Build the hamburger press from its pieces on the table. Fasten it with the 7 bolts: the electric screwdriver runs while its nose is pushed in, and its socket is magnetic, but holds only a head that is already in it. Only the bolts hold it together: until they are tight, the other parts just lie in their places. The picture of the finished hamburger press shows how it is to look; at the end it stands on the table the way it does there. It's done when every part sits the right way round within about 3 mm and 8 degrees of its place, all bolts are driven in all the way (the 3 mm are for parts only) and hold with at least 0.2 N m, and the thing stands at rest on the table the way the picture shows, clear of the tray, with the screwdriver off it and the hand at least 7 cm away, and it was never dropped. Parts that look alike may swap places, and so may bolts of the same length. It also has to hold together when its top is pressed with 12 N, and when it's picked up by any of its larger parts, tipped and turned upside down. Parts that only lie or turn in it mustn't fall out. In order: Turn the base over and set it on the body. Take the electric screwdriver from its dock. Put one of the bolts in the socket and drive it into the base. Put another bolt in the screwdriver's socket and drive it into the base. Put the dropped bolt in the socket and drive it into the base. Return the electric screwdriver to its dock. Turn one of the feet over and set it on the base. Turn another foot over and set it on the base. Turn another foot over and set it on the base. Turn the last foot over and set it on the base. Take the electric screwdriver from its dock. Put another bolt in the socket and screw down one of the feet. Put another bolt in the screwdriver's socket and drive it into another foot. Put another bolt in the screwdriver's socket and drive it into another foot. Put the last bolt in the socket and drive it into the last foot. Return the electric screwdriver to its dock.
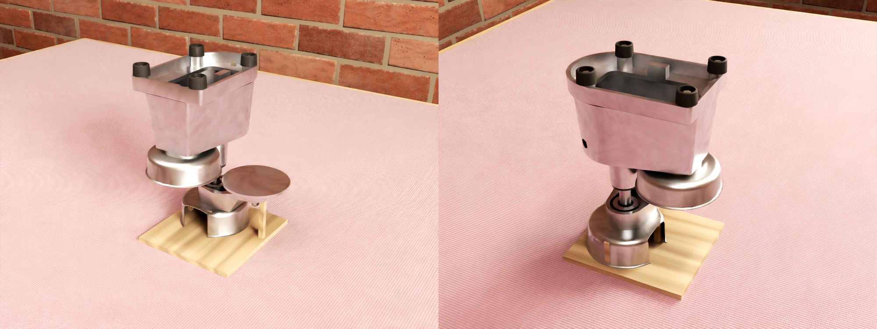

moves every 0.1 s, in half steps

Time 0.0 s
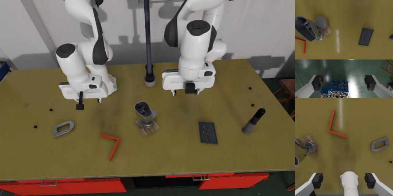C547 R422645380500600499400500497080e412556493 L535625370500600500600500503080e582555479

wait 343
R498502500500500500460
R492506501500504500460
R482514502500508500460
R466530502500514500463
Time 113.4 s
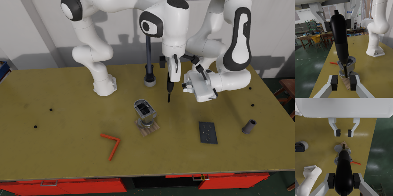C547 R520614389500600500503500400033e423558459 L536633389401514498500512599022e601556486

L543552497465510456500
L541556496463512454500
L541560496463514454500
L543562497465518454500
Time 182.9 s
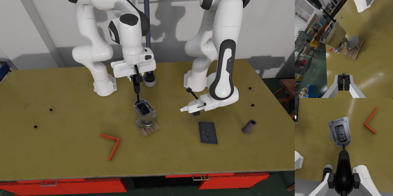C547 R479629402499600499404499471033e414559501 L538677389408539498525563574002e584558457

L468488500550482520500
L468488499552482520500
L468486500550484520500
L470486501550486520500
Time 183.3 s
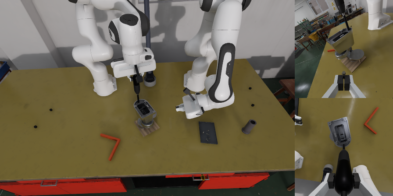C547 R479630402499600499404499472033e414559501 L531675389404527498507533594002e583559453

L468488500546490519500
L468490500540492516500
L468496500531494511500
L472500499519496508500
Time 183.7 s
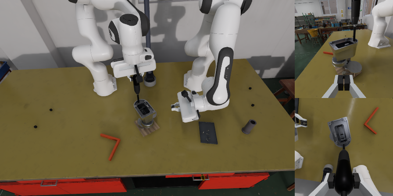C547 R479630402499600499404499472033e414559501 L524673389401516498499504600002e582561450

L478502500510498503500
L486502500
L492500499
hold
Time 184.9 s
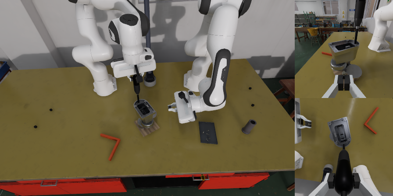C547 R479630402499600499404499472033e414559501 L520673389401515498498499600002e581561449

hold
hold
hold
hold
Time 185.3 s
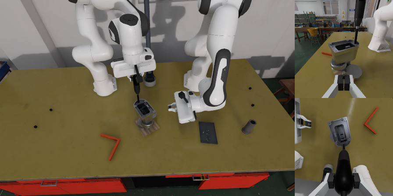C547 R479630402499600499404499472033e414559501 L520673389401515498498499600002e581561449

hold
hold
hold
hold
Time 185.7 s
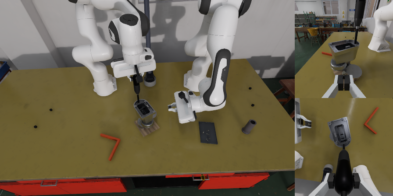C547 R479630402499600499404499472033e414559501 L520673389401515498498499600002e581561449

hold
hold
hold
hold
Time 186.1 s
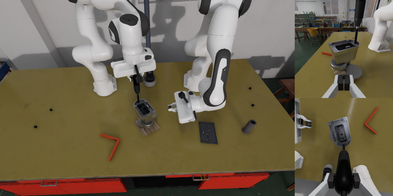C547 R479630402499600499404499472033e414559501 L520673389401515498498499600002e581561449

hold
R500506502
hold
R500502500
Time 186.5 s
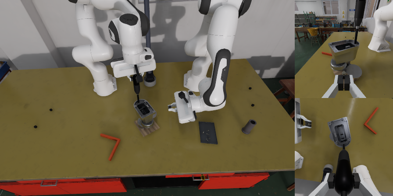C547 R479630402499600499404499472033e414559502 L520673389401515498498499600002e581561449

R500498500
R500492500
R500488500
R500482500
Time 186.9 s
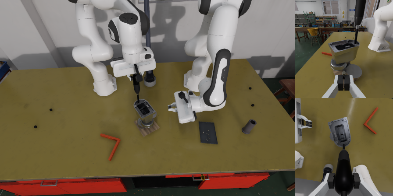C547 R479629402500600499404499472033e413559502 L520673389401515498498499600002e581561449

R502472500
R502468500
R502468498
R513466493
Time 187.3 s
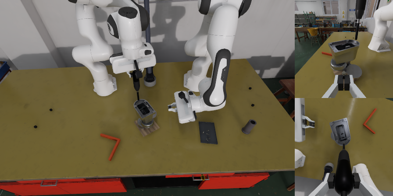C547 R479623402500600499404500472033e413559502 L520673389401515498498499600002e581561449

R527464489
R550466481
R571470476
R585478473
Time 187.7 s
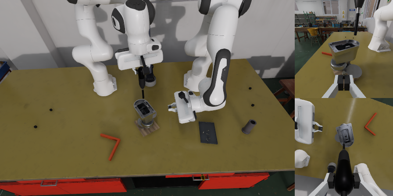C547 R487617399499600499404499472033e416557494 L520673389401515498498499600002e581561449

R594482470
R598490468
R598500468
R587508473 L500500500500500502500
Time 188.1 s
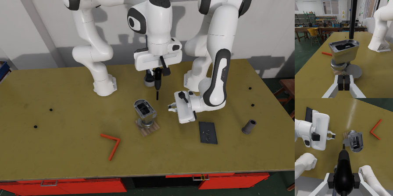C547 R509614392499600499404499472033e420556473 L520673389401515498498499600002e581561449

R575514478
R554518486
R533520492
R515514496
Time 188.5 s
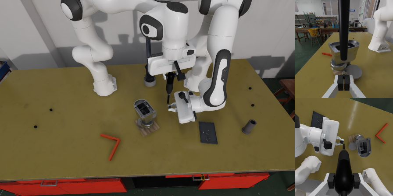C547 R521618389499600499404499472033e423559459 L520673389401514498498499600002e581561448

R504508496
R500502500
R498500500
hold
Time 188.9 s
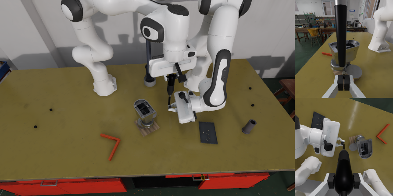C547 R521619388500600499404500472033e423559458 L520673389401514498498499600002e581561448

hold
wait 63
R500500502
R500506504
R500512504
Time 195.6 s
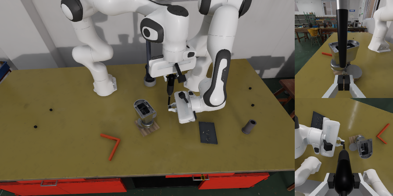C547 R521620389500600499404500472033e423559458 L520673389401514498498499600002e581561448

R500516504
R500516502
R500512502
hold
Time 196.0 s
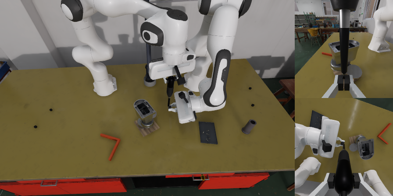C547 R521623389500600499404500472033e423559459 L520673389401514498498499600002e581561448

R500500500
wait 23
R500500500
R500502500
R500506500
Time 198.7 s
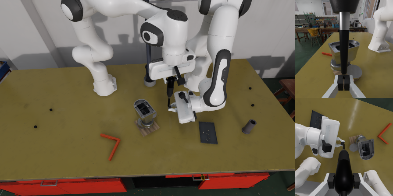C547 R521624389500600499404500472033e423559458 L520673389401514498498499600002e581561448

R500508500
R500510500
R500512500
R498514500 L500496500
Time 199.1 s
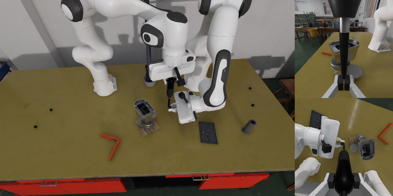C547 R521625389500600499404500472033e423559458 L520673389401515498498499600002e581561448

R500514500
hold
R500510500
hold
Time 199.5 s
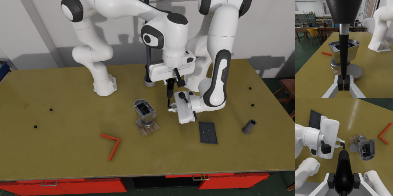C547 R521626389499600499404499472033e423559458 L521673389401515498498499600002e581561448

hold
R498506500
R498504500
R500502500
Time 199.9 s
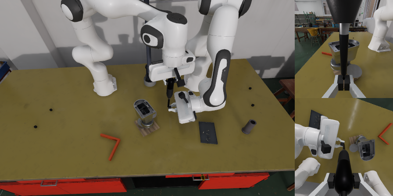C547 R521626389500600499404499472033e423559458 L520673389401515498498499600002e581561448

R500500500
R500500500
hold
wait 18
R500506500
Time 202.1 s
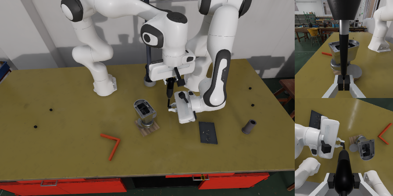C547 R521625389500600499404499472033e423559458 L520673389401514498498499600002e581561448

R500508500
R500512500
R500512500
hold
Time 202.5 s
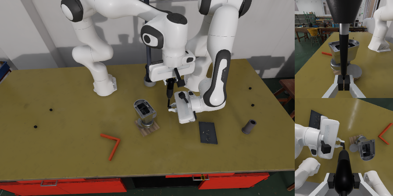C547 R521626389500600499404499472033e423559458 L521673389401514498498499600002e581561448

R500508498
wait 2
R500508500
hold
R500506500
R498502500
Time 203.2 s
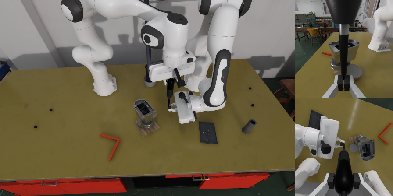C547 R521626389499600499404499472033e423559458 L521673389401514498498499600002e581561448

R498500500
R500500500
hold
hold
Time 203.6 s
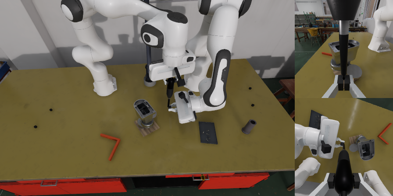C547 R521625389499600499404499472033e423559458 L520673389401514498498499600002e581561448

R500504500
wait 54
L500498500500500500515
L500498500500500500512
hold
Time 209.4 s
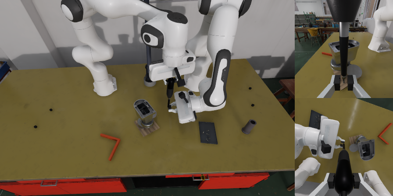C547 R521625389499600499404499472033e423559458 L520673389401514498498499600013e581561448

hold
hold
L500502500
hold
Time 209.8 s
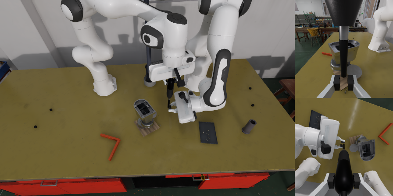C547 R521626389500600499404500472033e423559458 L520673389401514498498499600014e581561448

hold
hold
L506500501
R498496498 L512498499
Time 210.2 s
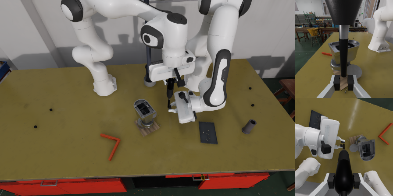C547 R521626389500600499404500472033e423559458 L521673389401514498498499600014e581561448

R498490500 L526500497498500496500
R498482500 L537502494497500490500
R498470500 L553510490492502479500
R490464495 L564520487490504467495
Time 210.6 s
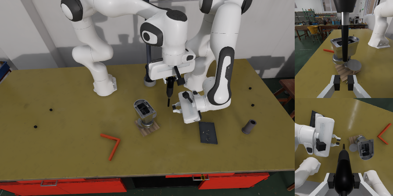C547 R520622389500600499404500472033e423558459 L528674388402522498498502600014e583560451

R475460489 L575530480487506454500
R456464481 L579536478486508446500
R435474473 L581540477484510444500
R417488467 L581542477484510442500
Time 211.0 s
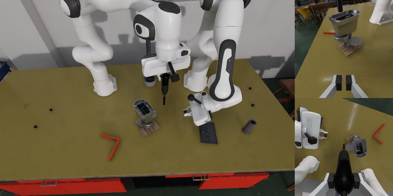C547 R512616385500600499404500471033e421557464 L545681384415553499506512599008e584558456

R408500462 L579544474484512440500
R410508462 L579546474486514440500
R423516465 L575552474488516442500
R441518473 L573556474488518442500
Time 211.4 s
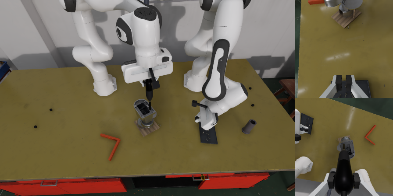C547 R494617378500600500404500472033e418556471 L561690379443582500522516596008e584559454

R462520484 L573558474490520441500
R479520492 L571560478492520441500e479520453
R494518497 L567564479494518445500
R498514498 L558566482495518451500
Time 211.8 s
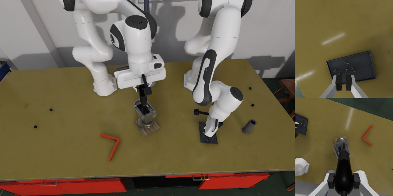C547 R488622375500600499404500472033e418556472 L576702374479598501540508591008e580563444

R502510500 L544560485496514461500
R500506500 L528548487497510474500
L515532492498504486500
R500498500 L506520497
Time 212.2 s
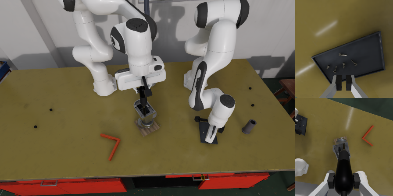C547 R488624375500600499404499472033e418556472 L583712371499600500548500588008e575569435

L502510500498500498500
hold
hold
hold
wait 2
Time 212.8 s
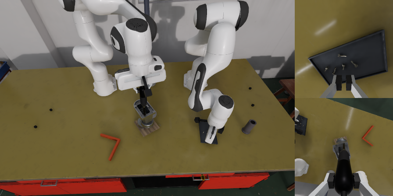C547 R488623375500600499404500472033e418556472 L583714371500600499548501588008e575570434

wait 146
L500502500500502500500
L500506500500506500500
L498510500500510500500
L498514500500514500500
